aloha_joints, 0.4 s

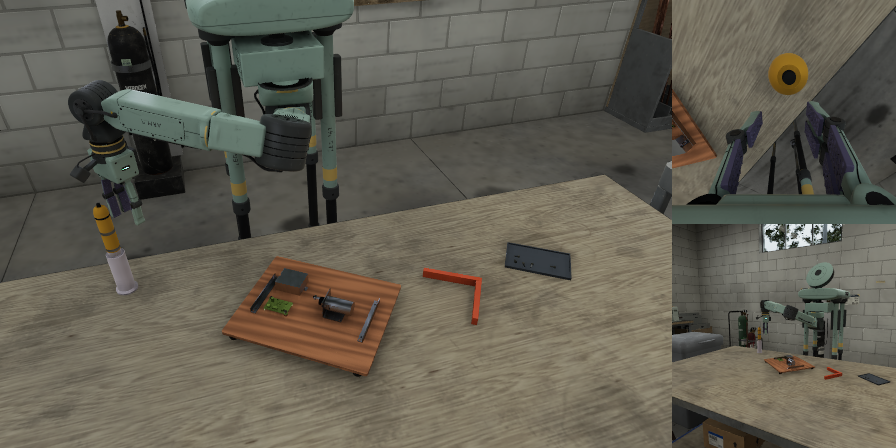R joints 6 106 75 111 70 97 -67, 413 -396 184, 0 0 -100, -80 -60 0, 56. Torso joints 606. Base. Camera 1392 -207 779, -78 22 -58, 28 96 -1
[0.112, 1.847, 1.316, 1.930, 1.222, 1.701, -1.175, 0.46, 0.606, 0.000, 0.000, 0.000]

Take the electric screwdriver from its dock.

[0.136, 1.843, 1.336, 1.889, 1.239, 1.699, -1.152, 0.46, 0.606, 0.000, 0.000, 0.000]
